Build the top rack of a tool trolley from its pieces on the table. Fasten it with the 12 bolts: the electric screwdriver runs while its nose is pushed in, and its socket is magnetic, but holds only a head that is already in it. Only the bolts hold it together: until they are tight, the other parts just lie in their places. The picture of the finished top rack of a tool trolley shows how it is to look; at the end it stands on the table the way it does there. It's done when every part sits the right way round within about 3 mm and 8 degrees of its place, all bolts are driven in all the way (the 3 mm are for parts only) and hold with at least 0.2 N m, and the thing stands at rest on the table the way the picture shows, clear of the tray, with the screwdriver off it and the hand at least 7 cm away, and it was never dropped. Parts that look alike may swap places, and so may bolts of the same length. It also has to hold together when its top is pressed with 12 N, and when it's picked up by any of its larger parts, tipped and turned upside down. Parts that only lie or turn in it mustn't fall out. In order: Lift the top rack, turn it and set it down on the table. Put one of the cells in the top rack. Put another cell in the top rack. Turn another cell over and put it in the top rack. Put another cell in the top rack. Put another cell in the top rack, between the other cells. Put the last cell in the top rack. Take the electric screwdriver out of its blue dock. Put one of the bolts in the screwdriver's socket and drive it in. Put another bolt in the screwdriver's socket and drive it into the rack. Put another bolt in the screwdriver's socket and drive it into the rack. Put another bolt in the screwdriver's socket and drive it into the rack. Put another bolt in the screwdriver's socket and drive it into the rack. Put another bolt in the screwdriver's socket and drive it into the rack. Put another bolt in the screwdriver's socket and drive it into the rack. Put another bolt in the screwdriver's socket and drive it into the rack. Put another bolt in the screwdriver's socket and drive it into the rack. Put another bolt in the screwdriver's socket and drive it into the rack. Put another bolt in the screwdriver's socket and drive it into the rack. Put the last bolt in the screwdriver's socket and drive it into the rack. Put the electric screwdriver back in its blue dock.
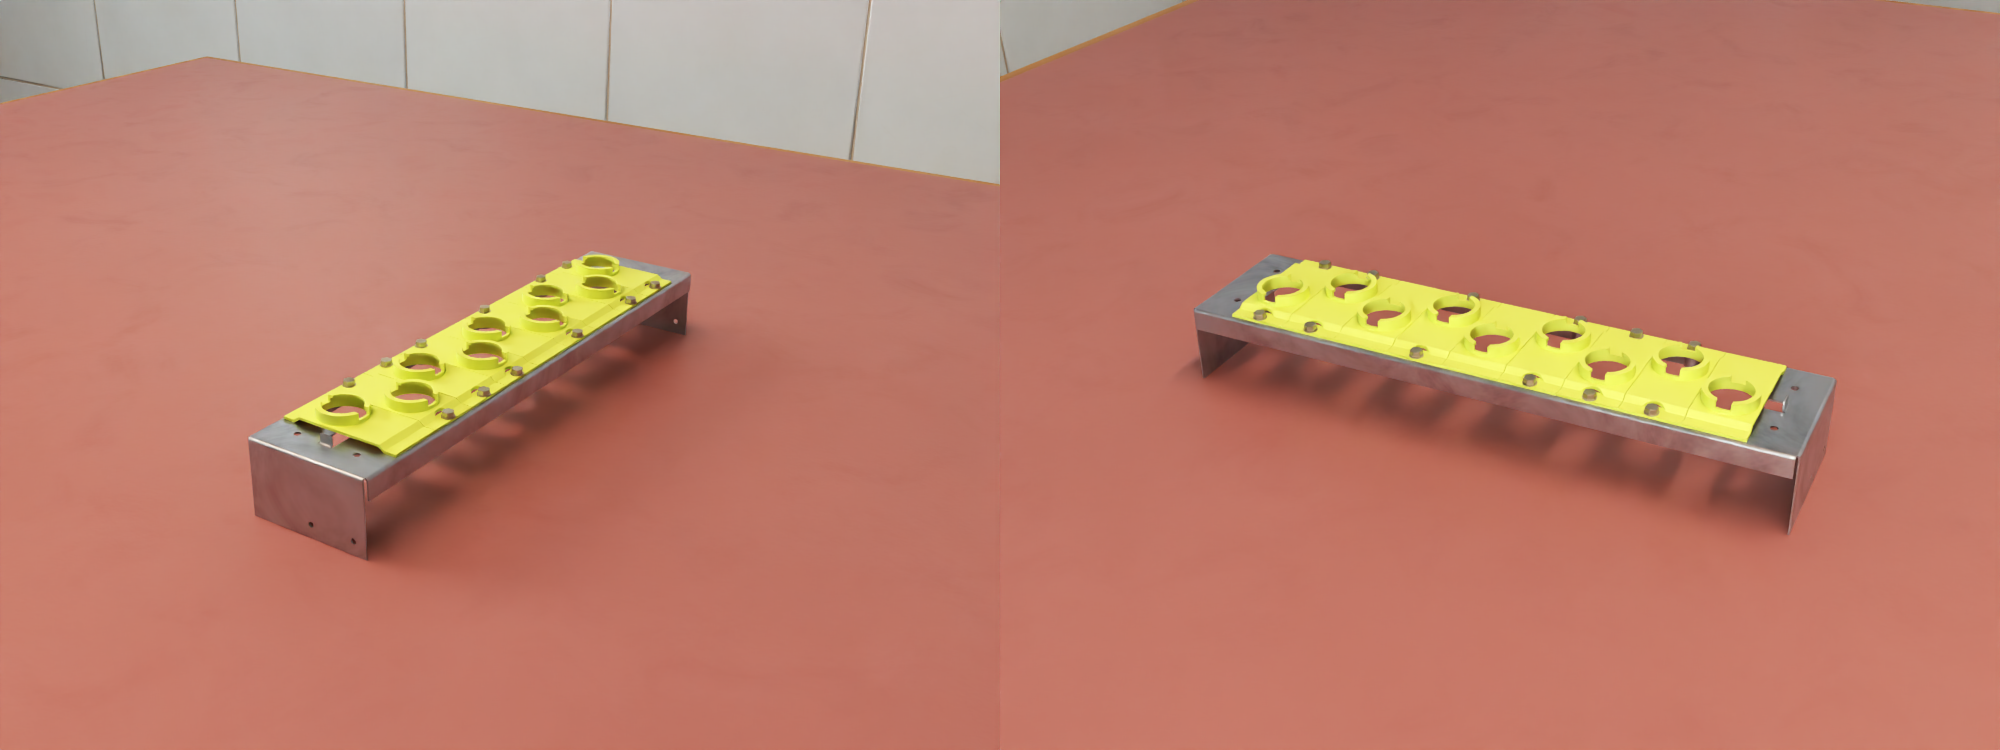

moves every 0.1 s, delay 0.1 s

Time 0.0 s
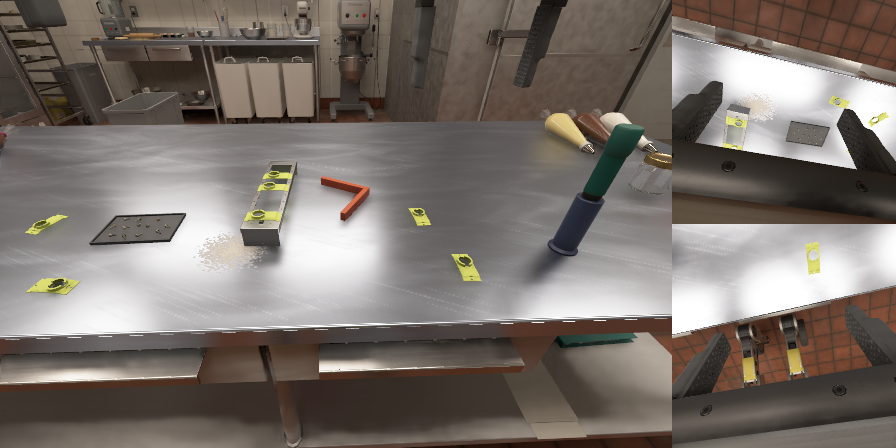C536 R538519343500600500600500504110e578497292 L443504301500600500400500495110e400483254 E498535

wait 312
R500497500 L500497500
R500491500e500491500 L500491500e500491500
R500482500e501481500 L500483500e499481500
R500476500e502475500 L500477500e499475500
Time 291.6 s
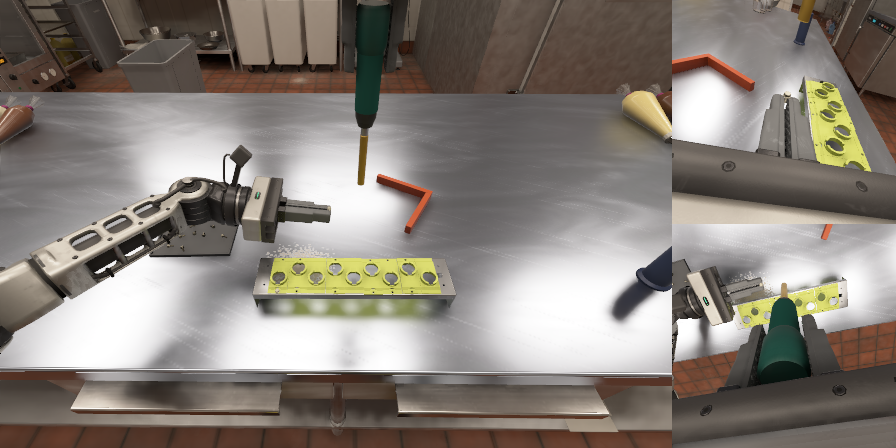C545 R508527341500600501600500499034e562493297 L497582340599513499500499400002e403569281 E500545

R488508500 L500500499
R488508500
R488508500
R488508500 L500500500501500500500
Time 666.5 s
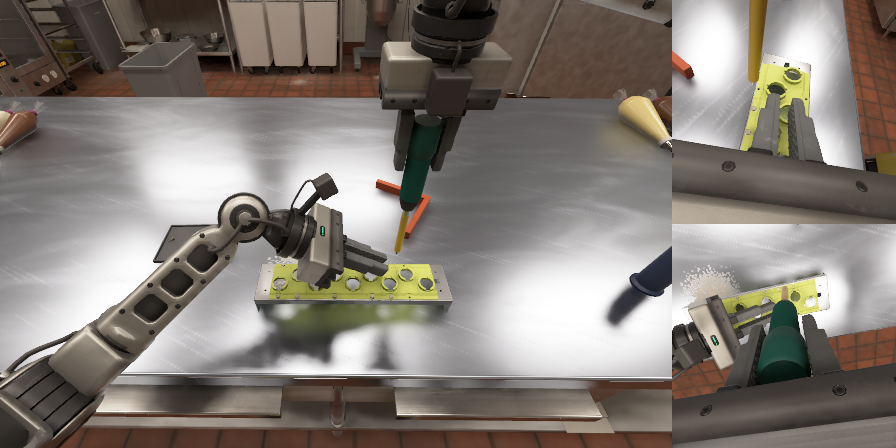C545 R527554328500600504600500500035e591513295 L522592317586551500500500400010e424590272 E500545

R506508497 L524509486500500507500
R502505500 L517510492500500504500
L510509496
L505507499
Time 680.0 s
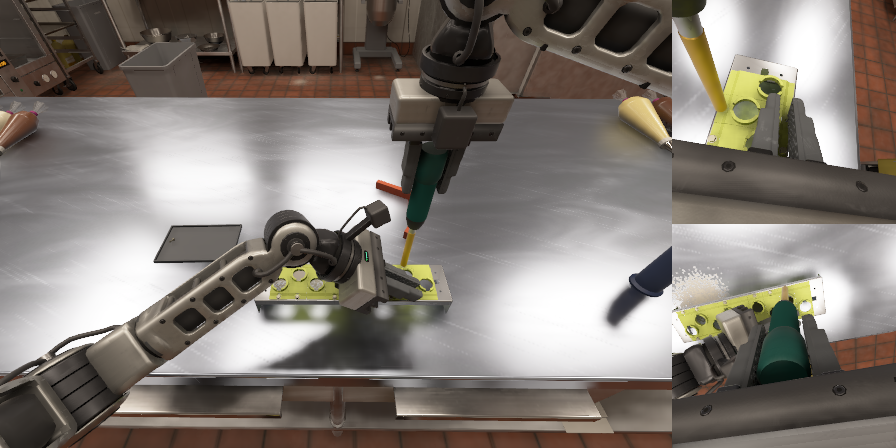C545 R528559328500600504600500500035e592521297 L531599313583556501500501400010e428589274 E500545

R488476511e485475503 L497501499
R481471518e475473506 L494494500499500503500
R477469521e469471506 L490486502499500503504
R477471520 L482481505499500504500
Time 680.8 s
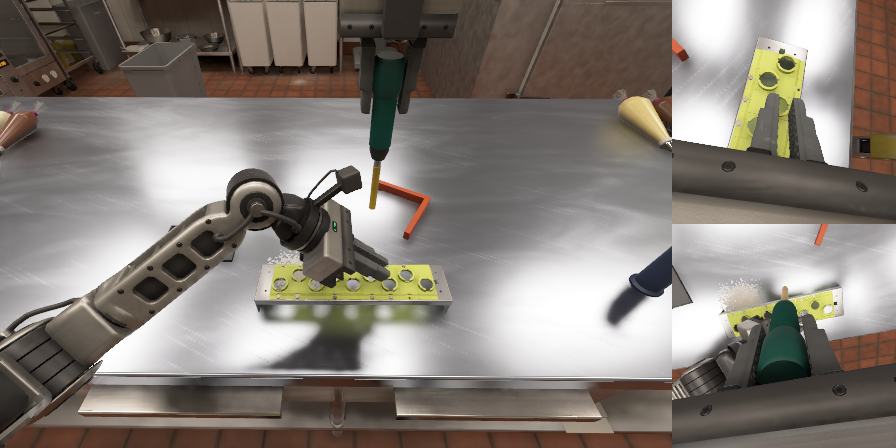C545 R514539340500600504600500500035e572505300 L515591317575566501502499400011e421583279 E500545

L451500517498498512500
L450502517498498512500
L450502517499498512500e480486501
L451503517499497512500
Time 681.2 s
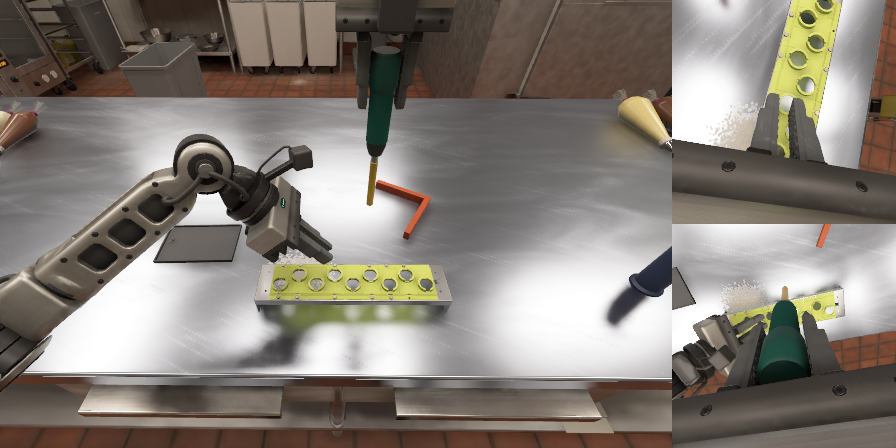C545 R513539341500600504600500500035e571505300 L491591326560580501507497400011e408574280 E500545

L451502517499497512500
L450502517498497512500
L450501517498498512500
L451501517499498512500
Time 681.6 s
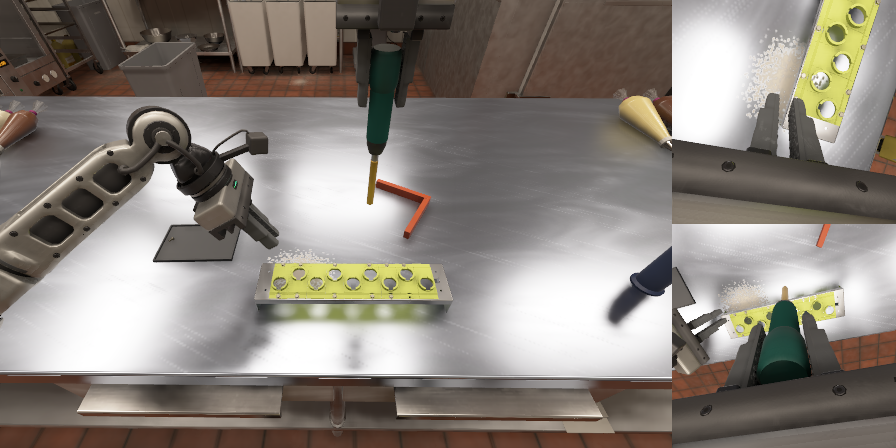C545 R513538341500600504600500500035e571504300 L469591333545589501512496401011e400566280 E500545

L451502516499497513500
L451502516499497513500
L450502517499497512500
L450502517498497512500
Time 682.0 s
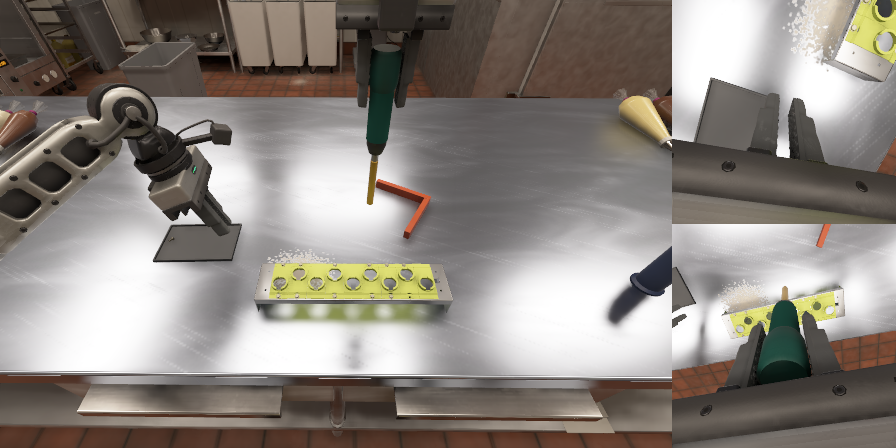C545 R513538341500600504600500500035e571504300 L446592341527596501517497401011e396559281 E500545

R500499500 L452503516498498512500
L454508515499498512500
L459515513500497512500
L467522511500497510500
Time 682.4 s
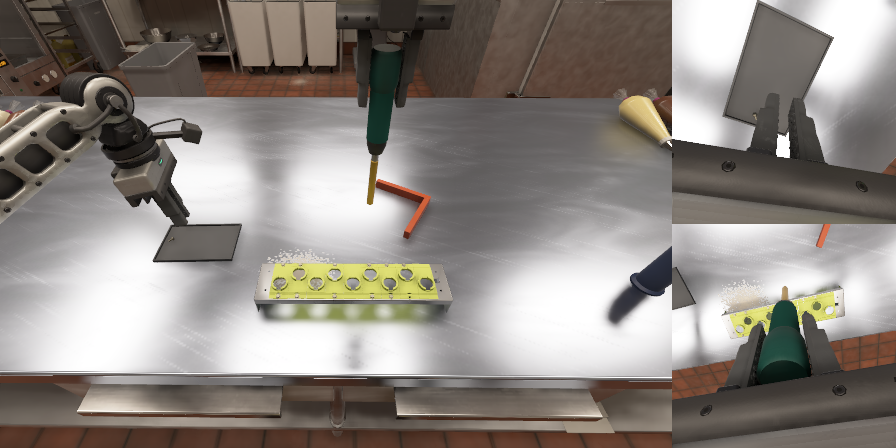C545 R513538341500600504600500500035e571504300 L426595347510600500521498402011e394555282 E500545

L476526508500498508500
L485525505500499506500
L492521503500499504500
L496514502
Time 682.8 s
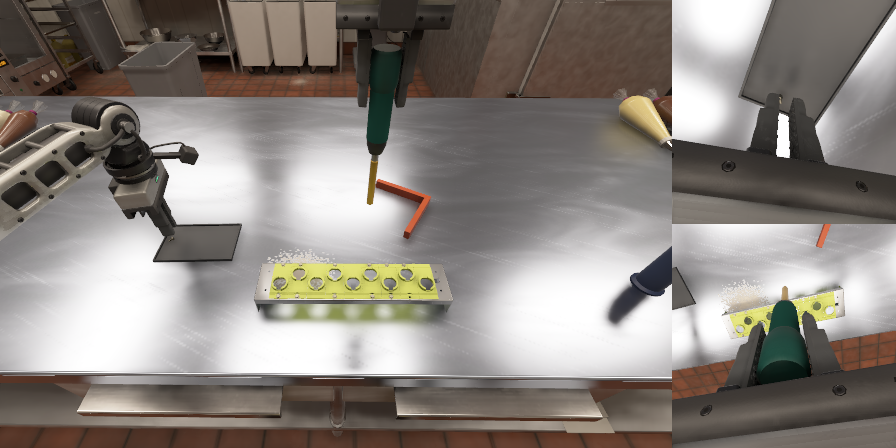C545 R513538341500600504600500500035e571504300 L418606350500600499523499403011e396557282 E500545

L499508501501500501500
hold
hold
hold
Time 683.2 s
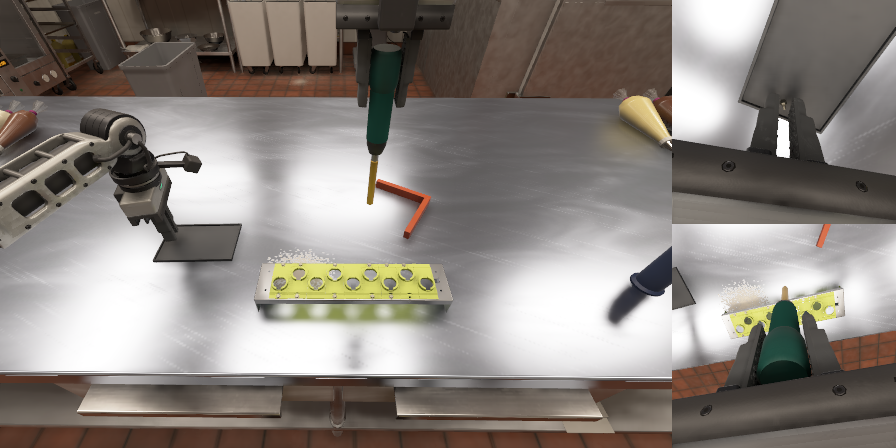C545 R513538341500600504600500500035e571504300 L418608350500600500523500403011e396557282 E500545

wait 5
L500501500
L500502500
L500503500
L500504500
L500505500
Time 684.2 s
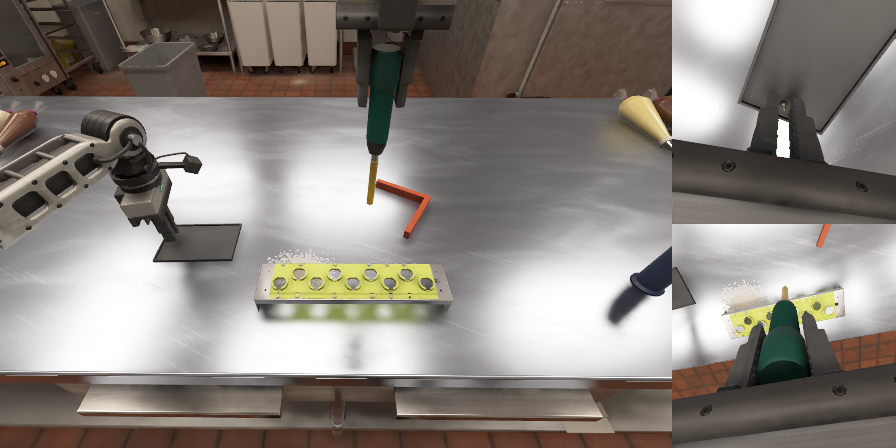C545 R513538341500600504600500500035e571504300 L418609350500600500523500403011e396558282 E500545

L500505500
L500505500
L500504500
hold
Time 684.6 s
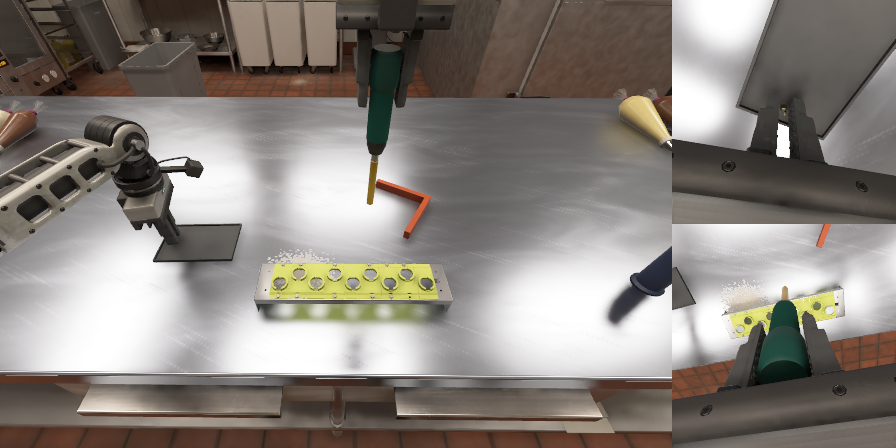C545 R513538341500600504600500500035e571504300 L418611350500600500523500403011e396558282 E500545

hold
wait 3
L500501500500500500497
L500501500500500500507
L500501500500500500497
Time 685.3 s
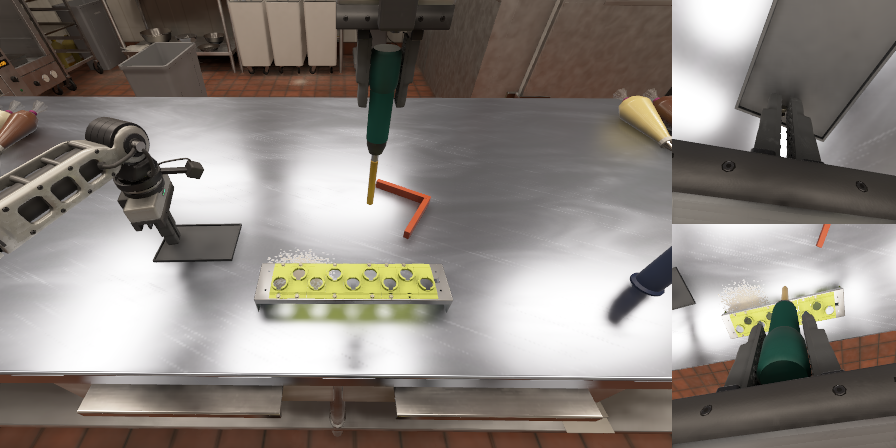C545 R513538341500600504600500500035e571504300 L418611350500600500523500403007e396558282 E500545

hold
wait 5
L500499500
L500497500
L504495501
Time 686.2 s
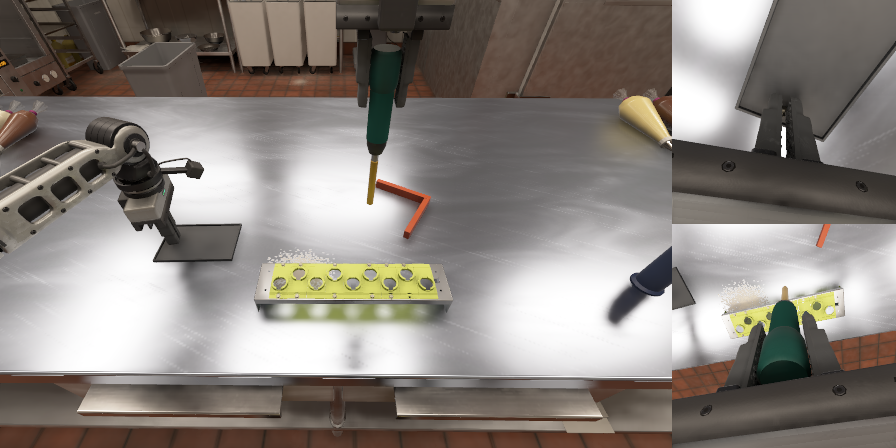C545 R513538341500600504600500500035e571504300 L418611350500600500523500403006e396558282 E500545

L509494501
L510497501
L507502501
L504505501
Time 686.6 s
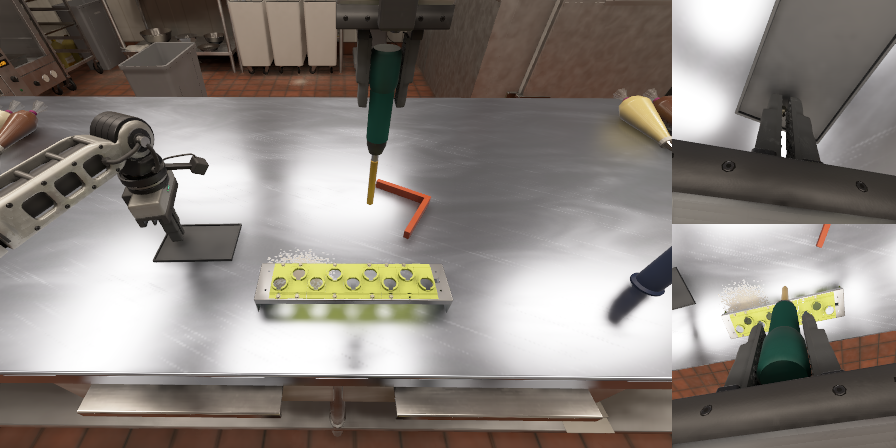C545 R513538341500600504600500500035e571504300 L421609351500600500523500403006e397558283 E500545

L502505500
L501503500
L500501500
hold
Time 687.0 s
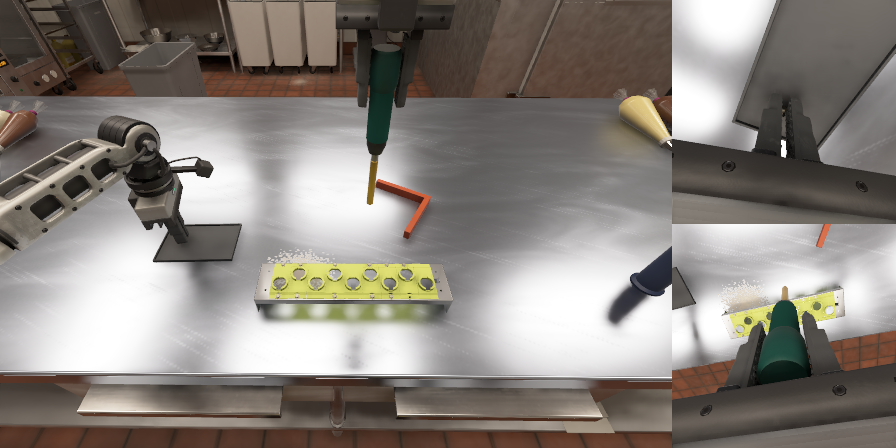C545 R513538341500600504600500500035e571504300 L422611351500600500523500403006e398559283 E500545

hold
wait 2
L500500500500499500506
hold
L500500500500500500500
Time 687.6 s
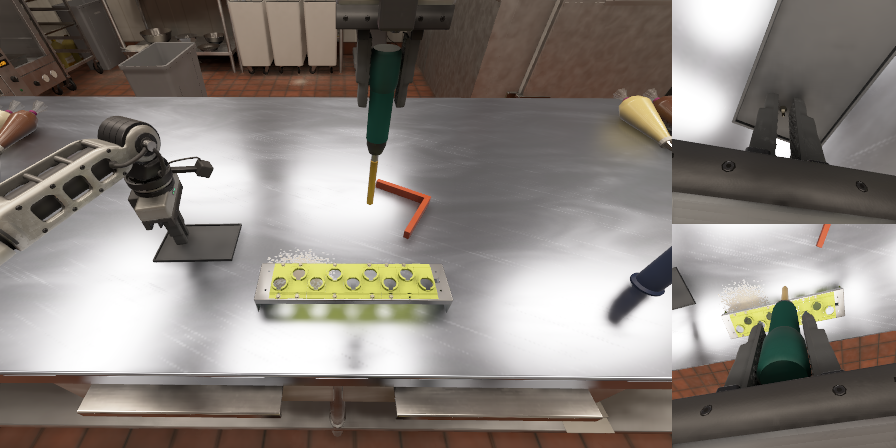C545 R513538341500600504600500500035e571504300 L422611351500600500524500403012e398559283 E500545

hold
L500498500
L499496499500499500500
L498495499500496500497
L496494498500493500506e499502498
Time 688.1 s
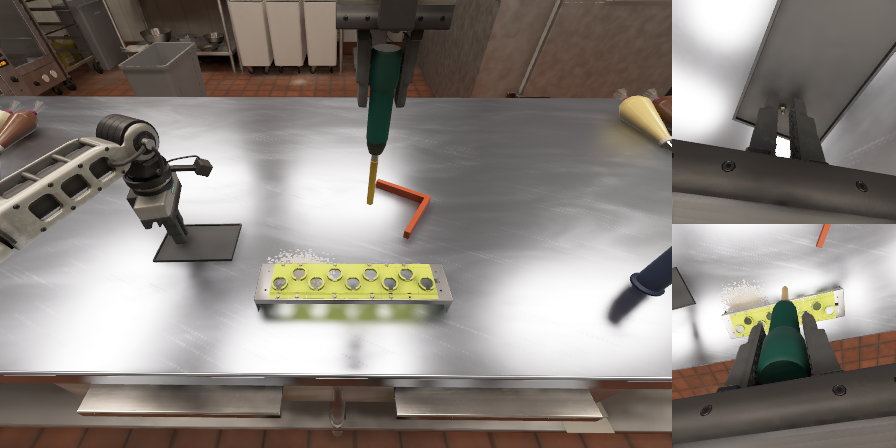C545 R513538341500600504600500500035e571504300 L422610351500600500527500404008e397558283 E500545

L495494498500491500500
L494497497500490500500
L494498497500491500500
L496499498500493500500
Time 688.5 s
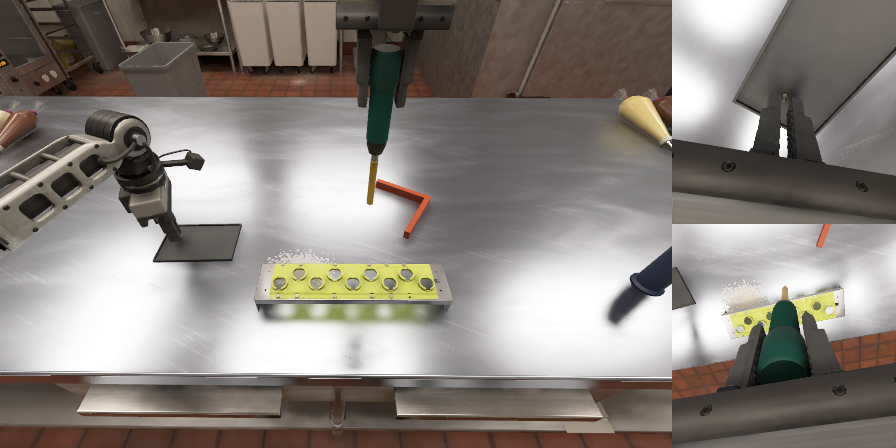C545 R513538341500600504600500500035e571504300 L419608350500600500540500408008e396559281 E500545

L498500499500496500500
L499500500500498500500
L500500500
hold
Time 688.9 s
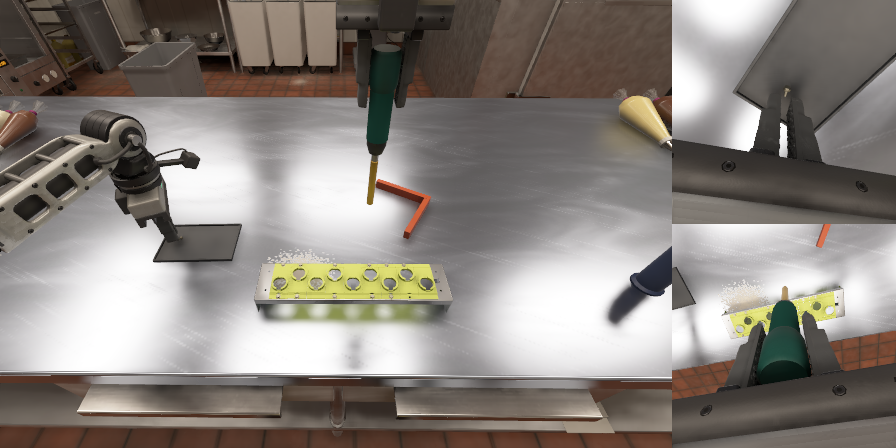C545 R513538341500600504600500500035e571504300 L419608349500600500544500410008e396559281 E500545

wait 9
L500501500
L500502500
L500504500
L500505500
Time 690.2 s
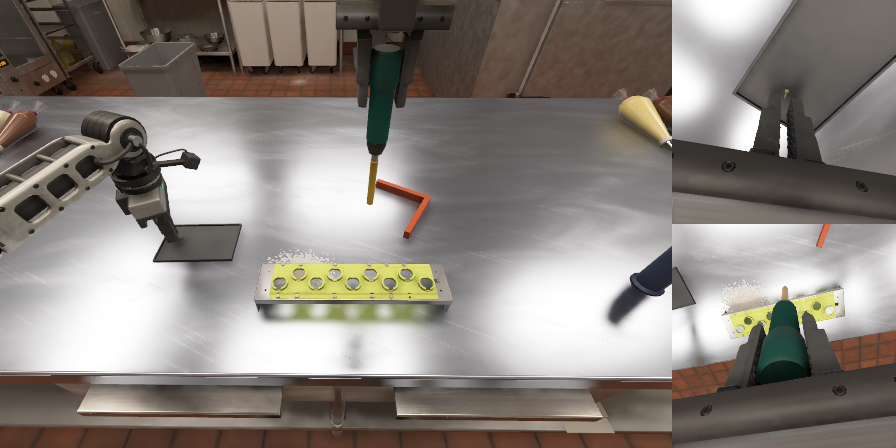C545 R513538341500600504600500500035e571504300 L419609349500600500544500410008e396559281 E500545

L500505500
L500505500
L500504500
hold
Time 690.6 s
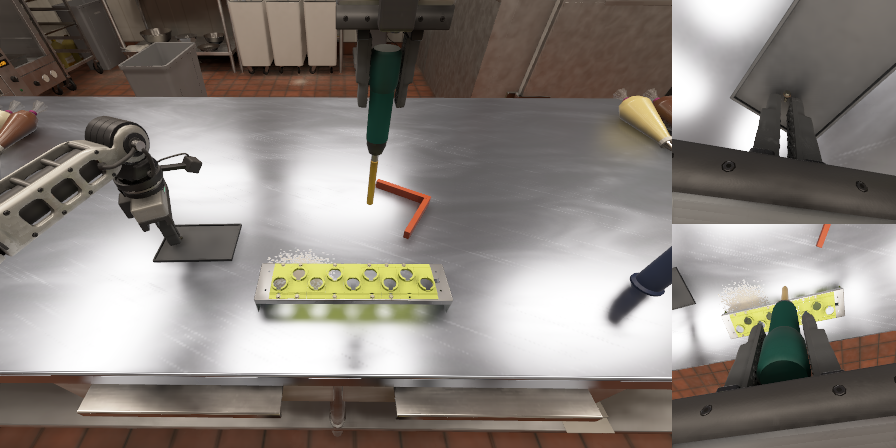C545 R513538341500600504600500500035e571504300 L419611349500600500544500410008e396560281 E500545

L499501499
hold
hold
hold
hold
hold
hold
L500501500
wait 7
L500501500500500500497
hold
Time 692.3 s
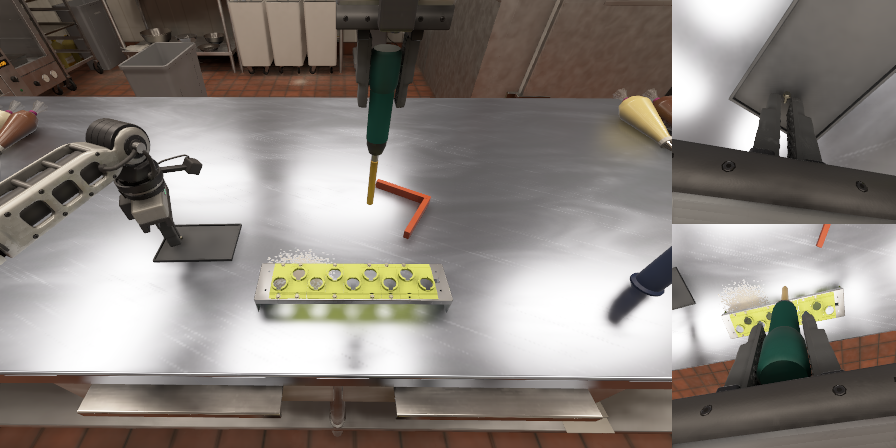C545 R513538341500600504600500500035e571504300 L419611349500600500544500410002e396560281 E500545

hold
hold
L500501500500500500497
hold
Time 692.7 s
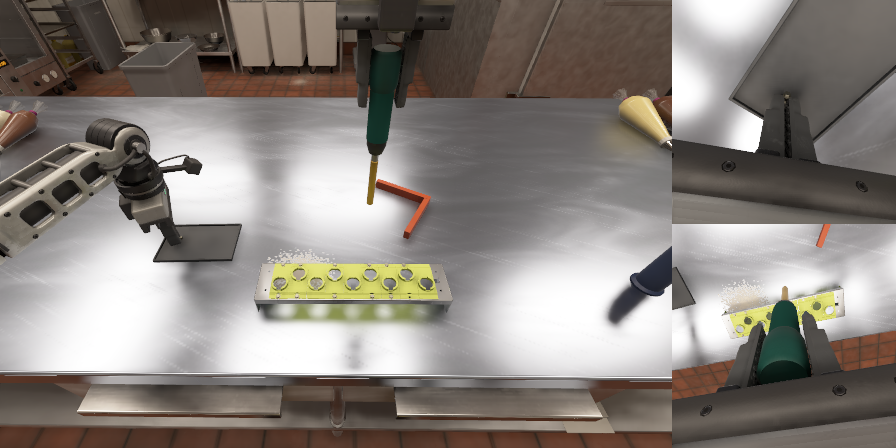C545 R513538341500600504600500500035e571504300 L419611349500600500544500410002e396560281 E500545

L500499500
L499496500500500500507
L502490500500501499500
L509485499500502496500
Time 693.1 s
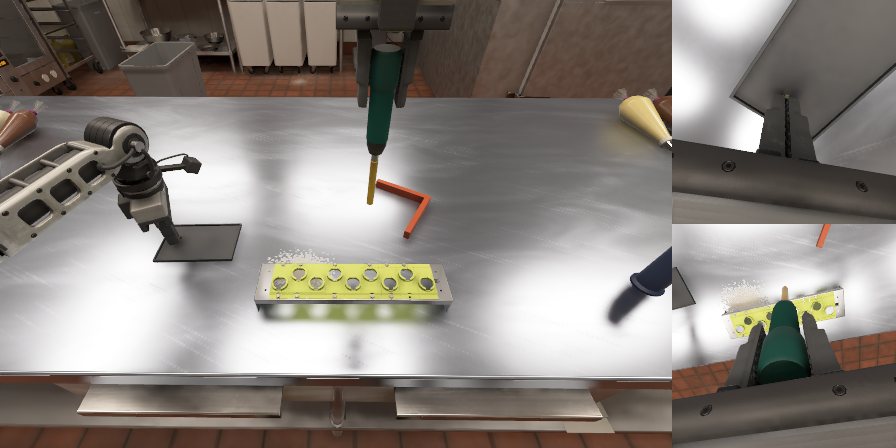C545 R513538341500600504600500500035e571504300 L419610349500600500544500410002e396560281 E500545

L518484498501503491500
L528485497502504486500
L538487496502505481500
L547489496502507476500
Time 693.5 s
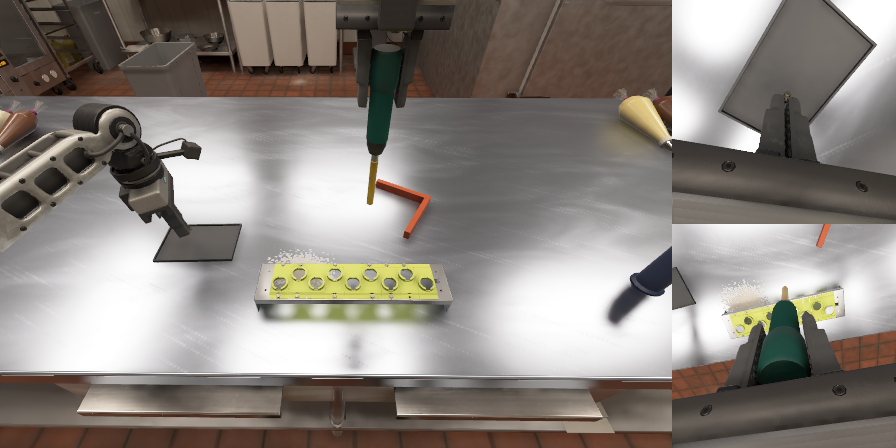C545 R513538341500600504600500500035e571504300 L431603348521598502537494407002e395560280 E500545

R500498500e500496499 L552491495503508473500
R500496500 L554491495503508473500
R501493500e499491497 L553490495504507473500
R501491500 L552490494505507473500e513524494
